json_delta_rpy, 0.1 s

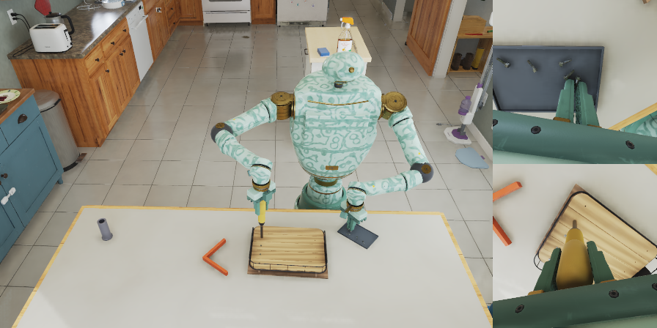R 489 -314 200, 0 -1 -100, -71 70 -1, 34. L 394 71 15, 0 0 -100, -79 -61 0, 5. Base. Camera 1642 -248 1305, -79 -8 -60, -7 100 -4

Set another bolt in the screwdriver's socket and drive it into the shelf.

{"right": {"position": {"x": -0.5, "y": -0.8, "z": 0.0}, "grip": 0.00}, "left": {"grip": 0.07}}
